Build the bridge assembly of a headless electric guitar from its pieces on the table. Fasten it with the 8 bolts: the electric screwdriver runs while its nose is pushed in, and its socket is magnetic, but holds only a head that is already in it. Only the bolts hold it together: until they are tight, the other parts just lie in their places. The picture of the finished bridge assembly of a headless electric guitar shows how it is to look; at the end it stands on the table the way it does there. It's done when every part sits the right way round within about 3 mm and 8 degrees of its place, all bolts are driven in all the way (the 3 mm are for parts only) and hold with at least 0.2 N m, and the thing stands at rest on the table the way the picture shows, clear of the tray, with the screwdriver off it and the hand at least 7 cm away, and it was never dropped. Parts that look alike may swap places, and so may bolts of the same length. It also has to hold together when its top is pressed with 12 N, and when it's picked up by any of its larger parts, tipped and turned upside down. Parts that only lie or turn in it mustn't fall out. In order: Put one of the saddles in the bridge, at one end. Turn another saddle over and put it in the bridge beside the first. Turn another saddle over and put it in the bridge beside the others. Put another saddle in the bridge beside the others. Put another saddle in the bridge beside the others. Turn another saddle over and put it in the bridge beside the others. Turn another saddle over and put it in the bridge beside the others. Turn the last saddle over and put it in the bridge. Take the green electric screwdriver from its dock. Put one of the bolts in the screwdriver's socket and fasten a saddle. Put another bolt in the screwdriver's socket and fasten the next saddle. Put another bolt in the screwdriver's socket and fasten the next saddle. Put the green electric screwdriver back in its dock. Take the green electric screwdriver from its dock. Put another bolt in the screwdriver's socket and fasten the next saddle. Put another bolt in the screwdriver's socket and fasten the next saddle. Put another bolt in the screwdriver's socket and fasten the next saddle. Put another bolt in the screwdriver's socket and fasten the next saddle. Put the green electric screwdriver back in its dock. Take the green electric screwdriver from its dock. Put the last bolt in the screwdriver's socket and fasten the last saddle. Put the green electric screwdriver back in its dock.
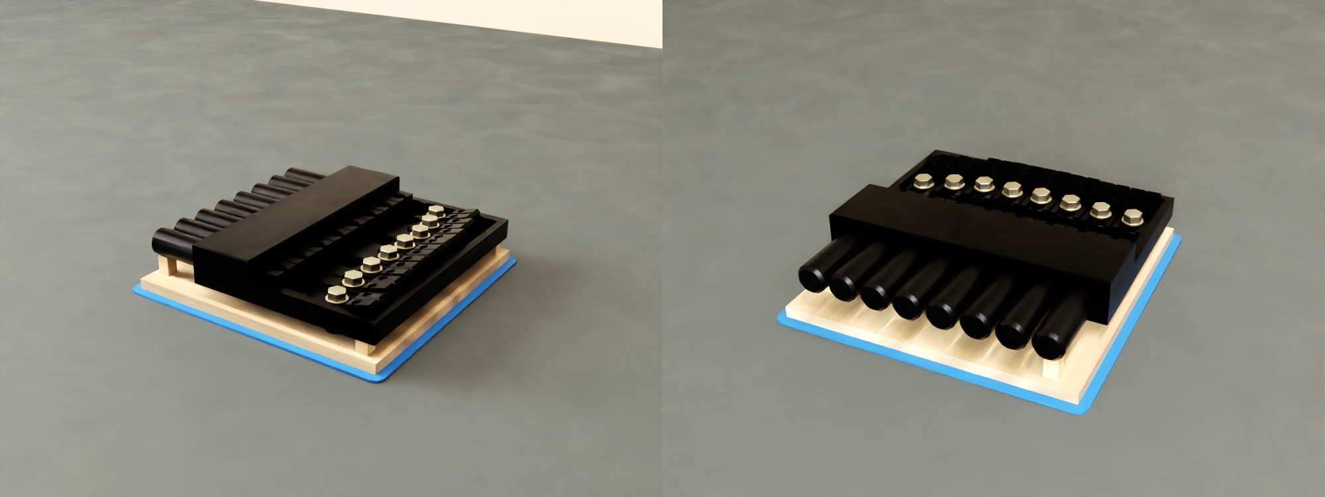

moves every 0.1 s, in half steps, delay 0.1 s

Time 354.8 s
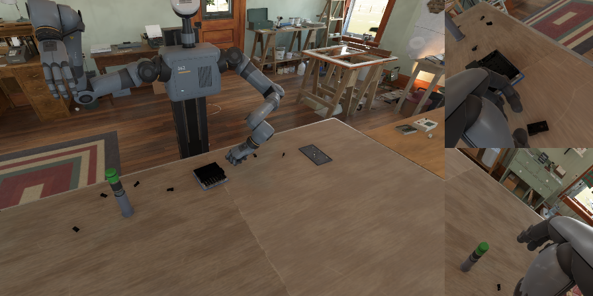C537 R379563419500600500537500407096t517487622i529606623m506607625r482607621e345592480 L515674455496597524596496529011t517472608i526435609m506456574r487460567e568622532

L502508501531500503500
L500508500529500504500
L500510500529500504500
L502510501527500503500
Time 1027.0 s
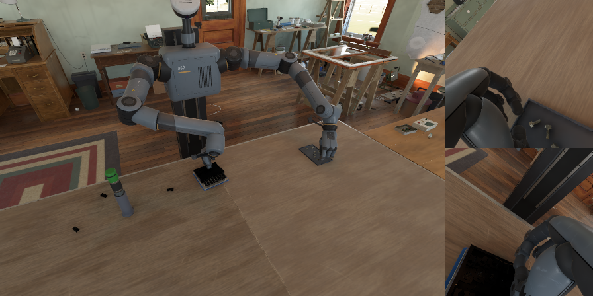C537 R478673446500600500471500596000t518541605i524550607m506545564r486543557e409596439 L619674460500600500514500599005t517469608i525439609m506456575r487460567e585585549

R500496500t499494503i500507502m500500506r500499506
R500492500t500493501i501509502m500500505r500499504
R502484501t500497500i500504500r500499503
R513472501t500494500i500506500m500500502
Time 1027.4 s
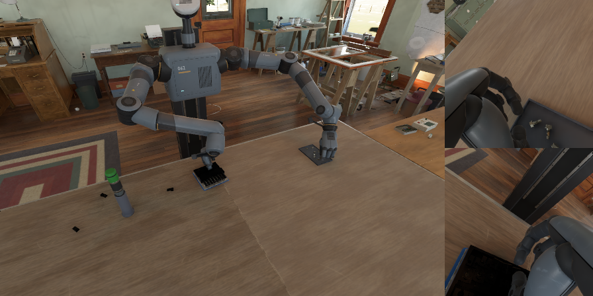C537 R478673446500600500471500596002t517533608i525559609m506544573r487541565e409596439 L619674460500600500514500599005t517469608i525439609m506456575r487460567e585585549

R517470501
R511482500
R502496501
hold
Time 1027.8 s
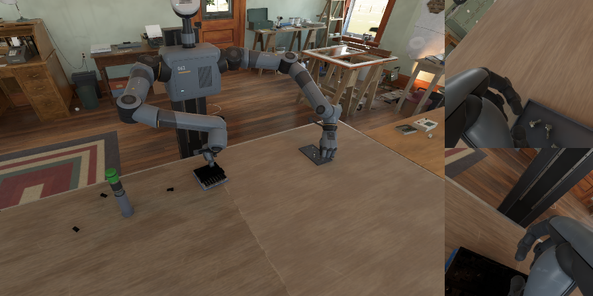C537 R480668446500600500471500596010t517528608i526565609m506544575r487540567e410594439 L620674460500600500514500599005t517469608i525439609m506456575r487460567e585585549

hold
hold
hold
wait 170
R496506500500494500500t500501499i500499499
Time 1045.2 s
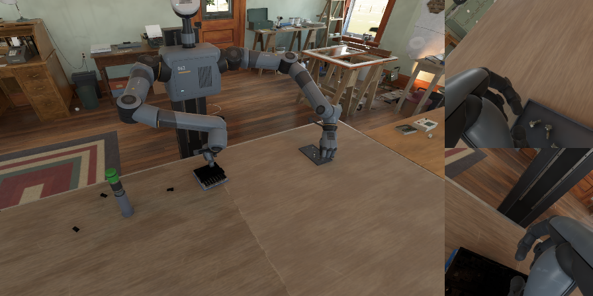C537 R480668447500600500471500596010t517528608i526565609m506544575r487540567e410594439 L619674460500600500514500599005t517469608i525439609m506456575r487460567e585585549

R487520499500480500500t501504499i500496499m500500499r500500498
R486526498500476500500t501506498i500494498m500500497r500500497
R492516499500484500500t501507498i500494498r500500497
Ri500496498m500500497r500500497
